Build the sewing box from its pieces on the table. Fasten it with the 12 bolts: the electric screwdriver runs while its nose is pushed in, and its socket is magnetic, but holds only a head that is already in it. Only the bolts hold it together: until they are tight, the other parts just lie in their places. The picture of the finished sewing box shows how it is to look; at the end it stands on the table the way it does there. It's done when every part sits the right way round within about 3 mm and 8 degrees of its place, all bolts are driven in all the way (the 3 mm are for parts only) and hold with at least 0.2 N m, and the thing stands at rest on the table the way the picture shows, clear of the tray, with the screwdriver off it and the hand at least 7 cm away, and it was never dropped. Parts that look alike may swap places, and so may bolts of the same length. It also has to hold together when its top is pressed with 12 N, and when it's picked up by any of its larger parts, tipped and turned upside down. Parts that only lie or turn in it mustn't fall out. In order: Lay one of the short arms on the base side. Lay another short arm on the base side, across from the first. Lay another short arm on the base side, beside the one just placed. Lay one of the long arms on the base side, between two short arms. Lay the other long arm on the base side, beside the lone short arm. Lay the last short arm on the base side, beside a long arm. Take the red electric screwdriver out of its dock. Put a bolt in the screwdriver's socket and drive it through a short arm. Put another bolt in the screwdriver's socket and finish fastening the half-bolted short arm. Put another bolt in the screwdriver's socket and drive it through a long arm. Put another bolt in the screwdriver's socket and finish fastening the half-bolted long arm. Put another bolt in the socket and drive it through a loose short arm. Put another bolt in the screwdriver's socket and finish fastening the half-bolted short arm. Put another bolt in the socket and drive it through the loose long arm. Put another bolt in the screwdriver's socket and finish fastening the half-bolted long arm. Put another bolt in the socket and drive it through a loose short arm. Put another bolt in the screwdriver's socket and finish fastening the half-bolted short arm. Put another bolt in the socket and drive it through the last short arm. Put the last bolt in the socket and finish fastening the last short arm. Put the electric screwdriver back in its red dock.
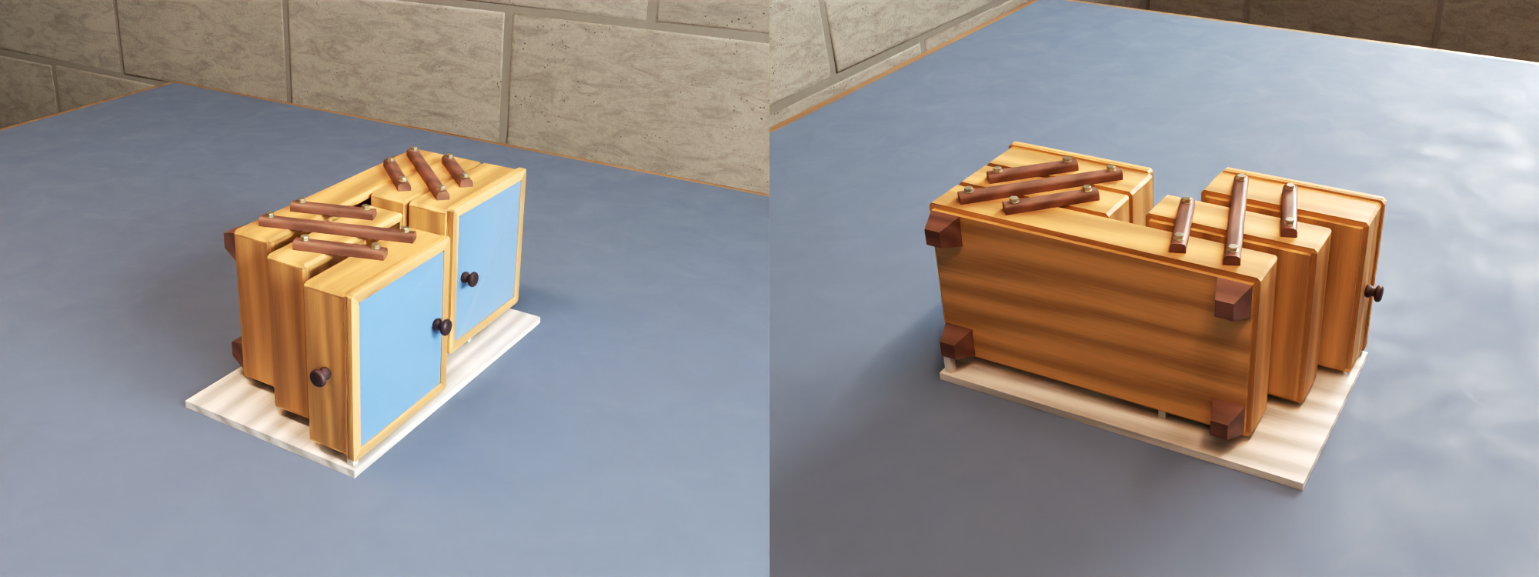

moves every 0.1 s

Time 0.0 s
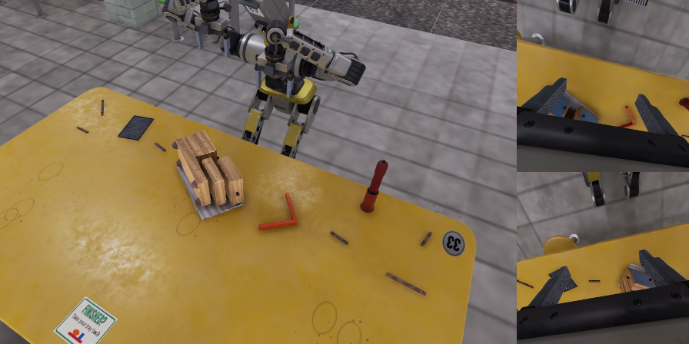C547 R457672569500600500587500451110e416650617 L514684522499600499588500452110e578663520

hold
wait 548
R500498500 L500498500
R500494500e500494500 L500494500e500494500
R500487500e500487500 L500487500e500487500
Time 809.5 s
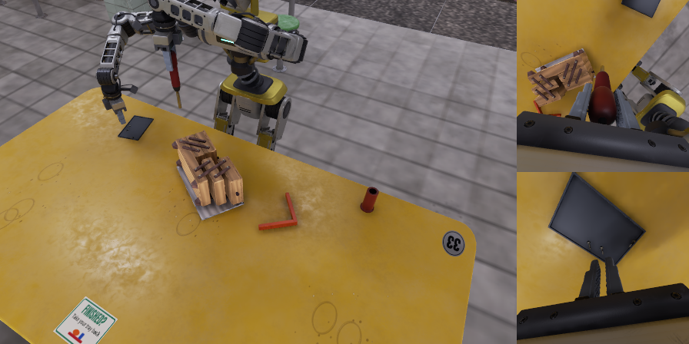C547 R356740547500600500555500417010e361666617 L427657521498600499514501599034e495618493

L484494529e482491520
L489497521
L494500512
L497501506
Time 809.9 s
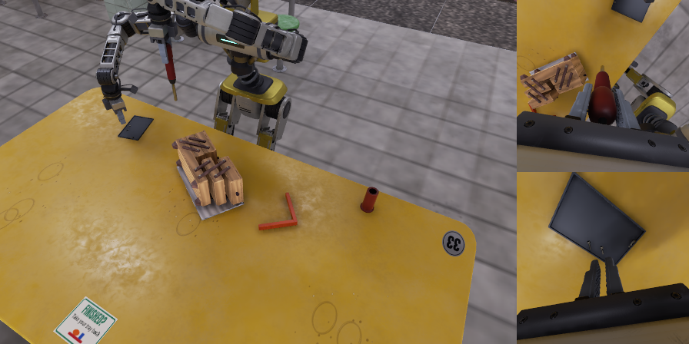C547 R356740547500600500555500417010e361666617 L423656529498600499514501599034e489616499

hold
L500500500
hold
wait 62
R500501500
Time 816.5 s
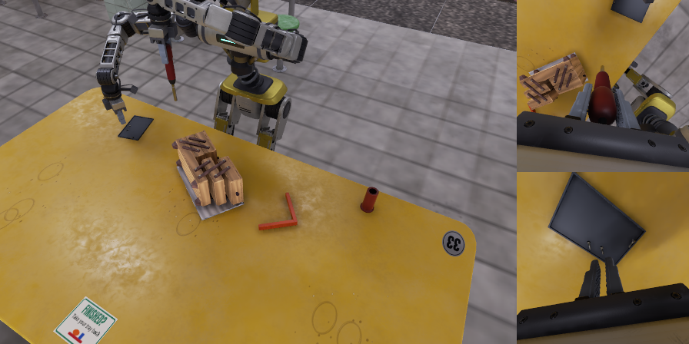C547 R356740547500600500555500417010e361666617 L423657529498600500514501599034e488616499

R501503500
R501507501
R502513502
R503519503
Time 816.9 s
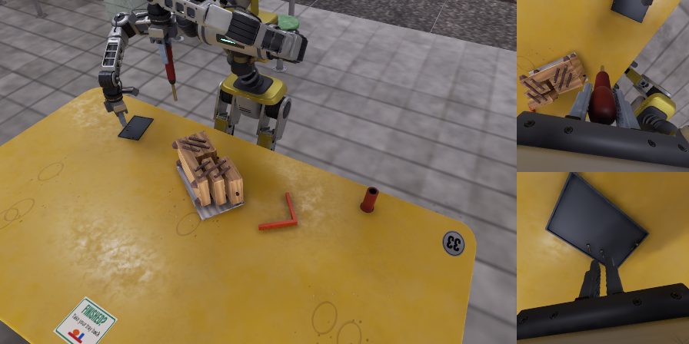C547 R357744548500600500555500417010e361667617 L423657529498600500514501599034e488616499

R504520502
R503518502
R502513502
R500509501
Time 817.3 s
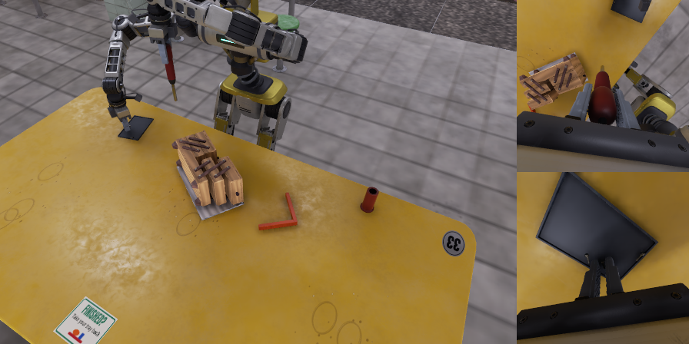C547 R358751549500600500555500417010e361669616 L423657529498600500514501599034e488616499

R500505500
R500503500
R500502500
hold
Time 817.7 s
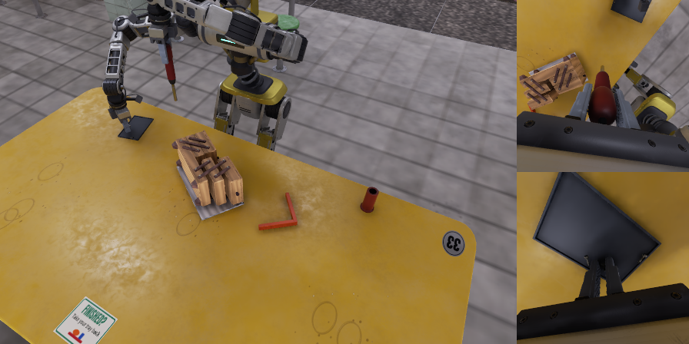C547 R358752549500600500555500417010e361670615 L423657529498600500514501599034e488616499

R500500499
R500500499500501500497
hold
hold
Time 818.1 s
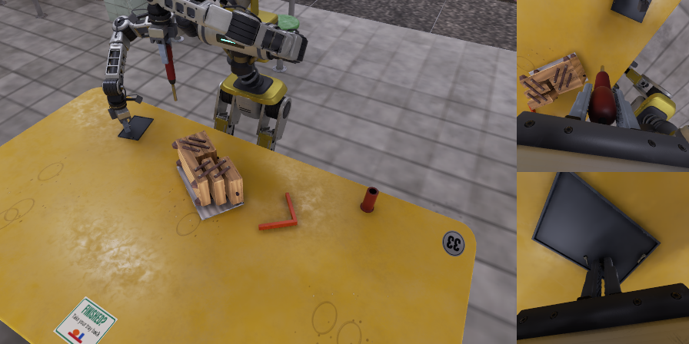C547 R358752548500600500554500416006e361670615 L423657529498600500514501599034e488616499

hold
hold
R500500500500500500497
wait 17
R501500500
R504500499
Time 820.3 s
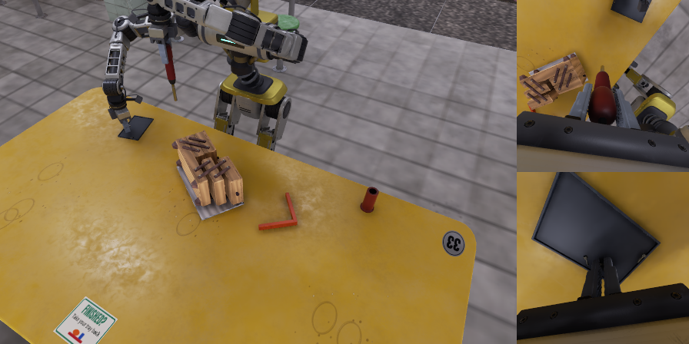C547 R358752548500600500554500416006e361670615 L423657529498600500514501599034e488616499

R506500498
R506500498
R505500499
R503500499
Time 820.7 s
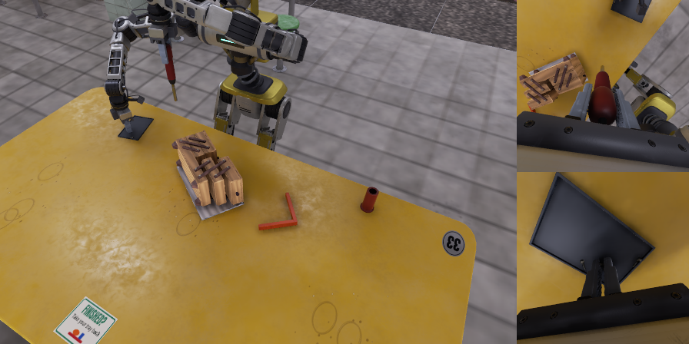C547 R360752548500600500554500416006e361670615 L423657529498600500514501599034e488616499

R502501499
hold
R500501500500499500505
R500501500
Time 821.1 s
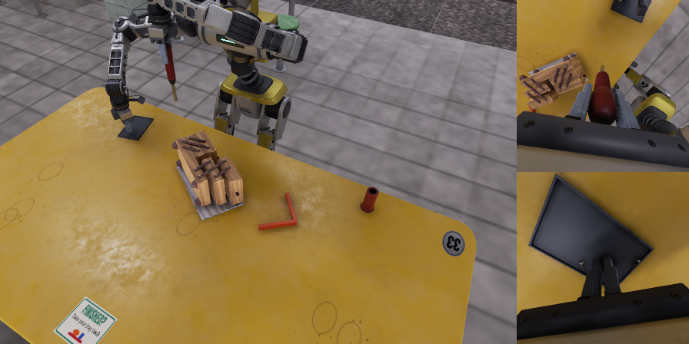C547 R361752548500600500555500416011e361670614 L423657529498600500514501599034e488616499

hold
hold
hold
hold
R500500499
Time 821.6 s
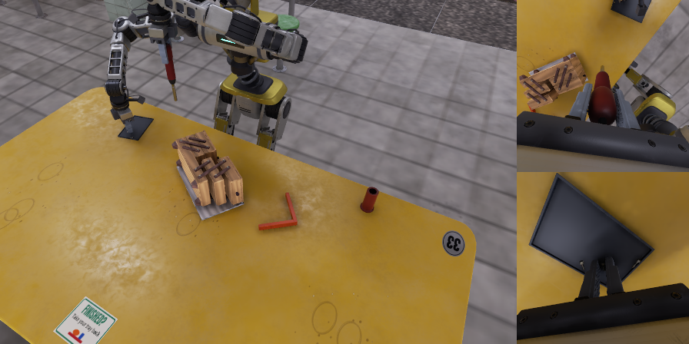C547 R361752548500600500555500416011e361670614 L423657529498600500514501599034e488616499

R498500497
R496501496
R495501497
R495501497
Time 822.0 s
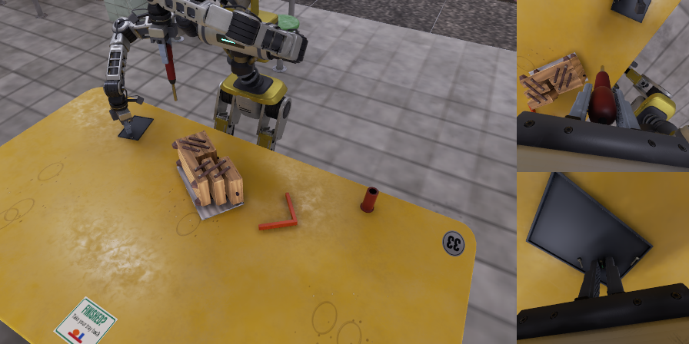C547 R360752546500600500555500417011e361671613 L423657529498600499514501599034e488616499

R496502497
R497502498
hold
R498502500500501500489
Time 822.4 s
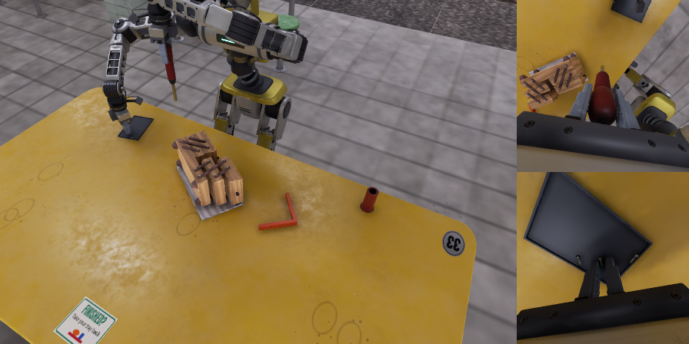C547 R359752546500600500555500417006e361671613 L423657529498600499514501599034e488616499

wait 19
R500503501500500500500
hold
hold
hold
hold
hold
hold
hold
hold
hold
hold
hold
hold
hold
R500502501
R499500501
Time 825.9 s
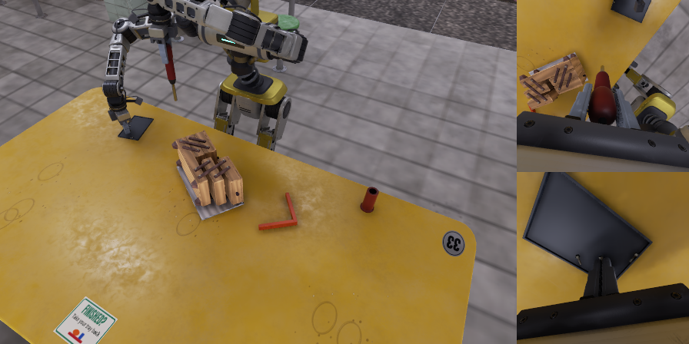C547 R359752546500600500555500416002e361671613 L423657529498600500514501599034e488616499

R500496501
R501488501
R505481500501500498500
R513478497503501492500
